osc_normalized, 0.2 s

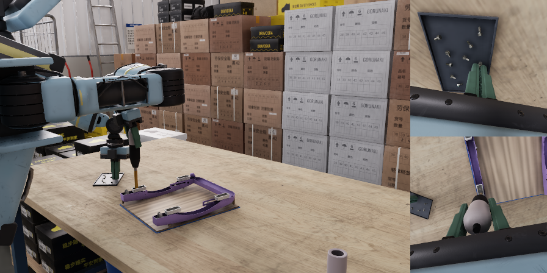R 475 7 212, 20 -3 -98, -15 -99 0, 35. L 546 273 16, -13 -10 -99, 60 -80 0, 2. Base. Camera -234 -1089 514, 67 71 -22, 72 -69 -2

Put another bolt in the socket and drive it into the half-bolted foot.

[-0.005, -0.002, -0.010, 0.000, 0.000, 0.000, 1.00, 0.000, 0.000, 0.000, 0.000, 0.000, 0.000, 1.00, 0.000, 0.000, 0.000]
